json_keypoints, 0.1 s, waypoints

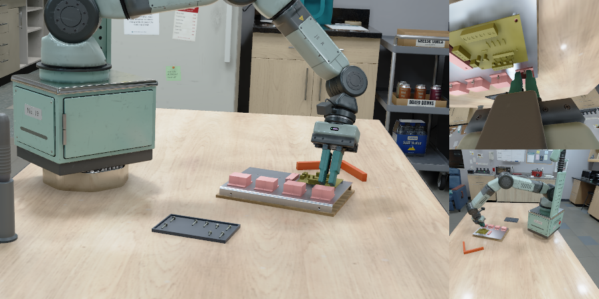R 439 335 56, 22 -44 -87, 91 42 1, 11. Camera 1439 -890 502, -71 66 -24, 67 74 4
{"arm": {"points": [413.5, 388.0, 160.5, 425.3, 328.4, 55.9, 453.5, 341.6, 56.2]}}

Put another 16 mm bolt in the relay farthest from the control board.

{"arm": {"points": [424.5, 366.6, 185.7, 424.9, 312.7, 77.4, 454.7, 321.5, 77.5]}}
